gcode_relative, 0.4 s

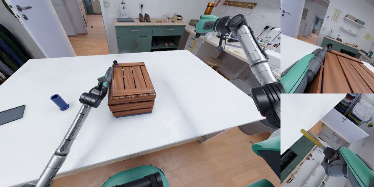R 746 -541 1113, 87 -49 -12, 47 87 -14, 0, tips 34 64 102, 20 39 66, 5 38 66, -10 34 62, -22 32 59. L 615 -20 875, 38 -81 -45, -92 -32 -21, 30, tips 56 -103 75, 27 -144 96, 5 -154 101, -17 -145 97, -40 -123 85. Base. Head -14 37. Camera 162 -21 1243, 65 -19 -74, -23 -97 4

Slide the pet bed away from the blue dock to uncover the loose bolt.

T2 G91 G1 X-0.3 Y-2.0 Z-0.2 A0.0 B0.0 C0.0 S28.8
T2 M100 (index) -0.9 0.2 -0.2
